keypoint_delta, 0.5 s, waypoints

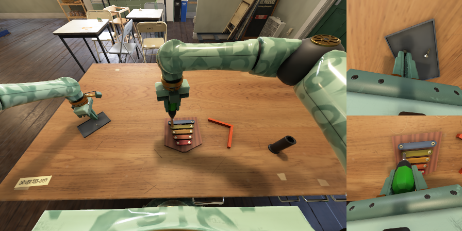R -4 364 313, -1 100 1, 98 0 19, 34. L -437 521 380, 1 100 0, 25 0 -97, 5. Base. Camera 540, 0 80 60, 100 0 0

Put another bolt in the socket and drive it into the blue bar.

R500501500534500507467499494 L499503500501499495499499504
